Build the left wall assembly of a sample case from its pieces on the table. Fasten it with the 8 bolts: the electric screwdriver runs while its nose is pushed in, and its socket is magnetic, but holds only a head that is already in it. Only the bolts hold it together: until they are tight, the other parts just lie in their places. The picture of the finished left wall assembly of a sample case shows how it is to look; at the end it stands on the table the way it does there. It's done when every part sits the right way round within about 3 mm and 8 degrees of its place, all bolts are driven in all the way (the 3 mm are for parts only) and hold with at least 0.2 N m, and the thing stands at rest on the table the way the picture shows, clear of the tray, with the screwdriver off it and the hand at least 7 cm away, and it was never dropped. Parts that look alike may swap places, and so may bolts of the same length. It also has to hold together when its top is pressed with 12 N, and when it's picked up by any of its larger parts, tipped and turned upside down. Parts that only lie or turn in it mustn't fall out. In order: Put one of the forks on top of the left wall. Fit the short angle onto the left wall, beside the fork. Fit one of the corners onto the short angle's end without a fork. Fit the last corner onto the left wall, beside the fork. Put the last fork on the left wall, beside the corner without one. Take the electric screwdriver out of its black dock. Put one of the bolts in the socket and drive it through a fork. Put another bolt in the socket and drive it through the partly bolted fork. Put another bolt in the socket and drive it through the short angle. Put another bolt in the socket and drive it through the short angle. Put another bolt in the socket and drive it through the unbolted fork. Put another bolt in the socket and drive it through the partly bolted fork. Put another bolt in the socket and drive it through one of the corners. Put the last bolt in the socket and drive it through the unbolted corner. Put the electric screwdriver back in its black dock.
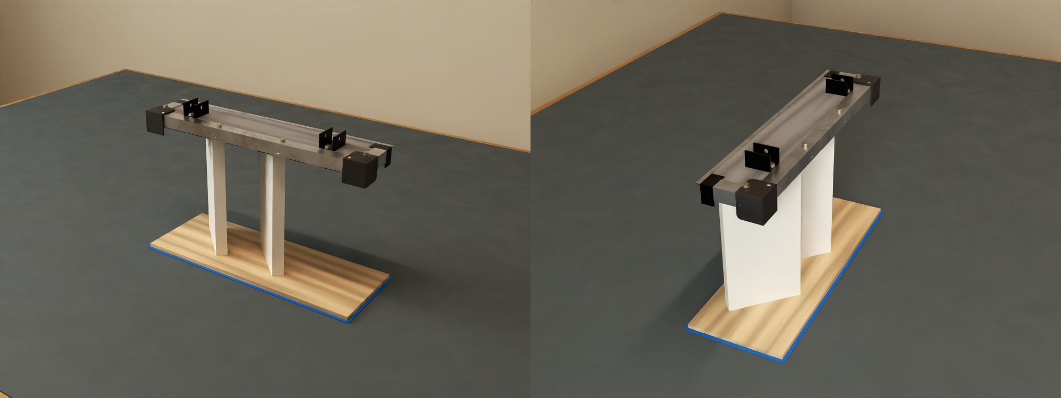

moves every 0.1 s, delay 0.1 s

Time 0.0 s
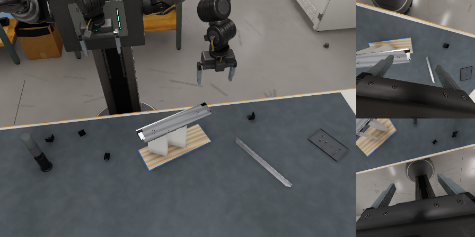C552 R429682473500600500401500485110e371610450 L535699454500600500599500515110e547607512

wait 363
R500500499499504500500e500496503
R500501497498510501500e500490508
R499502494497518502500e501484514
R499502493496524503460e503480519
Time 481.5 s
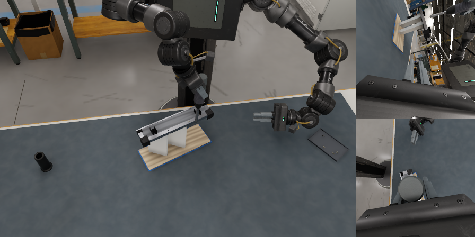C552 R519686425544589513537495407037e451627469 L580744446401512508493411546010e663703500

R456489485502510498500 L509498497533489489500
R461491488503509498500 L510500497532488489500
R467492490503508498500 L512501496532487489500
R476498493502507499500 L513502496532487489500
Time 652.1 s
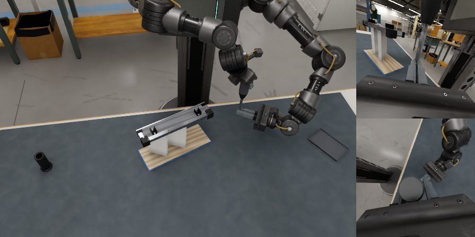C552 R567703454542585532563498422037e483638468 L563743454407501536536500593002e652698483

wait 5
L501498500
L502497500
L503496499
L503496499
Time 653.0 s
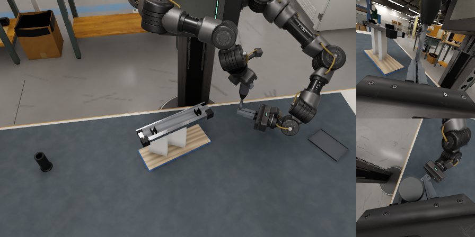C552 R567703454542585532563498422037e482638468 L564742453407501536536500593002e652698483

L502496499
hold
L502497499
L502497499500499501509
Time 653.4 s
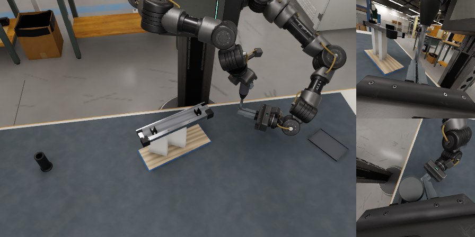C552 R566703454542585532563498422037e482638467 L565742453407501536536500593002e653698483

L501496500
L500498501501500501500
hold
hold
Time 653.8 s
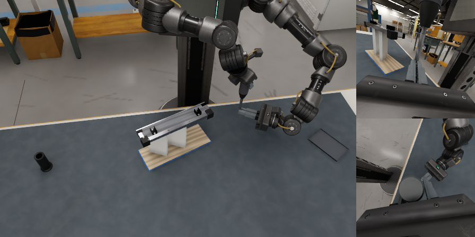C552 R566703454542585532563499422037e483638468 L565742453407500536536500593003e653697484

hold
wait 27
L500499500500500501514
L500499500500500501507
L500500500
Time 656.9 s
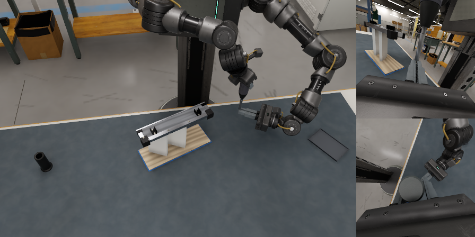C552 R566703454542585532563499422037e483638468 L565742453407500536536500593005e653698483

L500500500500500500500
L499502501
R500499501 L499502501
R500494500 L501505500
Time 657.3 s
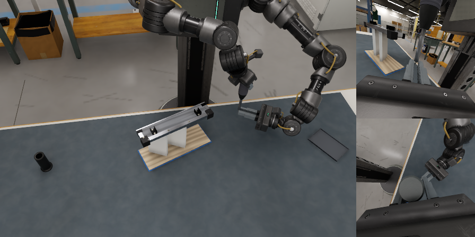C552 R566704454540586532563499422037e483638468 L565742453407500536536500593011e653698483

R499486500 L506510498
R495480499 L511511496
R488480498 L516507494
R479480495 L517499494
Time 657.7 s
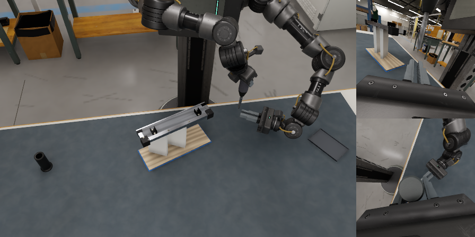C552 R565699454541585532563499422037e483636468 L568745452407500536536500593009e652698482

R469479492499500500500 L516491494
R462478490 L515480494
R457478488499499501500 L514469494
R457478487 L514460495
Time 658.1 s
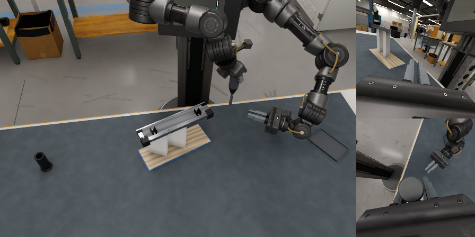C552 R553691450541586531563498422037e473630468 L575740449407500536536500593009e653694482

R461477488 L514455496
R467479490 L515451494
R473484492 L514451493
R478491493501501500500 L514453493
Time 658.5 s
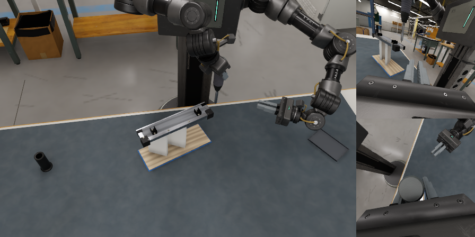C552 R537683445540586531564499423037e463623470 L581722446407500536536500593009e660685486

R484498495 L513458495
R491505498e492500500 L511465496
R497511500 L509473497
R500510501 L506482499
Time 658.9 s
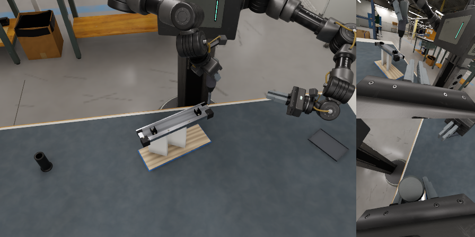C552 R532683444540586532563499422037e458622470 L586706444407500536536500593009e664677488

R500505500 L503491500
hold
hold
hold
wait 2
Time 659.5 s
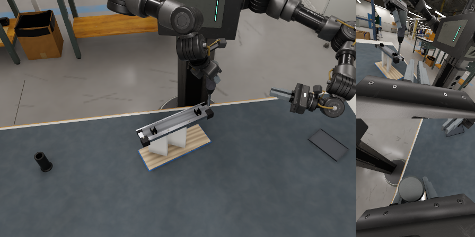C552 R532686444540586532563499422037e458623470 L587702444407500536536500593009e665675489

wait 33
R500499501
R500501500
R500503499
R500505499
R500505500
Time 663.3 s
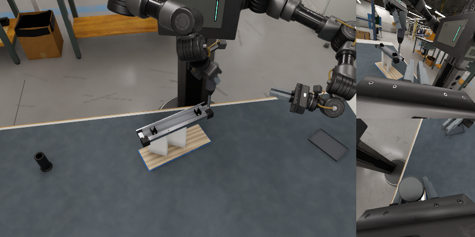C552 R532687443540586532563499422037e458624469 L587702444407500536536500593009e665675489

R500505501
R499505501
R499504500
R500503499
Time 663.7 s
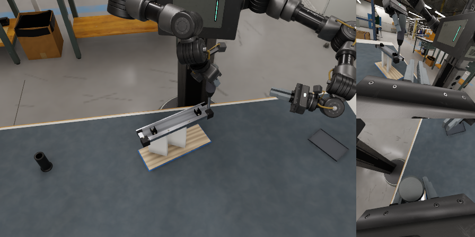C552 R532689443540586532563499422037e457626469 L587702444407500536536500593009e665675489

R501502500
R502502501
R500501502
R498500502
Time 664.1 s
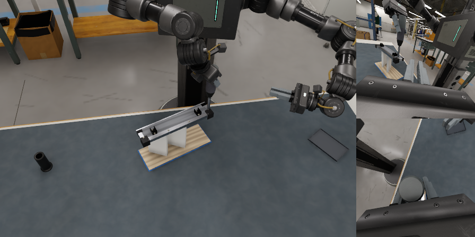C552 R532690443540586532563500422037e458626468 L587702444407500536536500593009e665675489

R497500500
R498501498
R501501498
R503501499
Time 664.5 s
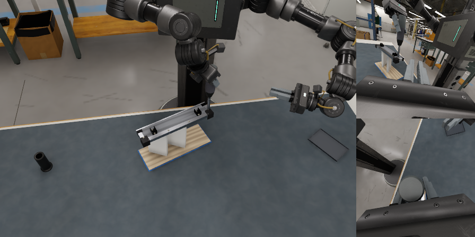C552 R532690443541585532563499422037e456627468 L587702444407500536536500593009e665675489

R503500502
R501500503
R498500502
R496500500
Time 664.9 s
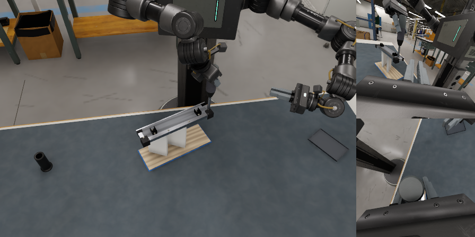C552 R532690444540586531563499422037e458626468 L587702444407500536536500593009e665675489

R498500499
R501500499
L500500500
hold
